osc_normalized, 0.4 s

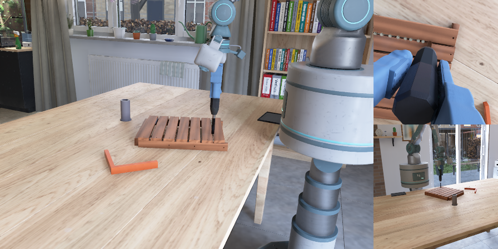R 371 172 180, 1 1 -100, -25 97 0, 29. Base. Camera 65 1122 405, 37 -87 -32, -92 -40 3

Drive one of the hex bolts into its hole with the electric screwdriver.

[-0.003, -0.002, 0.024, -0.004, 0.002, 0.013, 1.00, 0.000, 0.000, 0.000]
